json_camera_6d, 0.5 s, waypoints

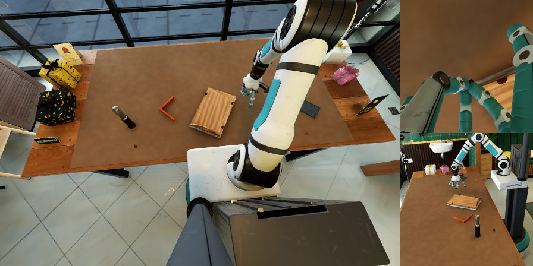R 294 -247 911, 0 38 92, -97 -22 9, 1, tips 0 -6 143, 89 -29 145, 7 7 144, -7 7 144, -89 -29 145. Base. Camera 836, 0 -38 -93
{"arm": {"position": [0.294, -0.247, 0.911], "rotation": [-0.244, 0.895, -0.373, -0.970, -0.225, 0.094], "gripper": 0.001, "thumb": [0.000, -0.006, 0.143], "index": [0.089, -0.029, 0.145], "middle": [0.007, 0.007, 0.144], "ring": [-0.007, 0.007, 0.144], "little": [-0.089, -0.029, 0.145]}, "base": [0.000, 0.000, 0.000]}

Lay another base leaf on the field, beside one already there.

{"arm": {"position": [0.232, -0.265, 0.918], "rotation": [0.429, 0.835, -0.344, -0.903, 0.394, -0.170], "gripper": 0.000, "thumb": [0.000, -0.005, 0.142], "index": [0.089, -0.030, 0.145], "middle": [0.005, 0.006, 0.143], "ring": [-0.005, 0.006, 0.143], "little": [-0.090, -0.030, 0.145]}, "base": [0.000, 0.000, 0.000]}
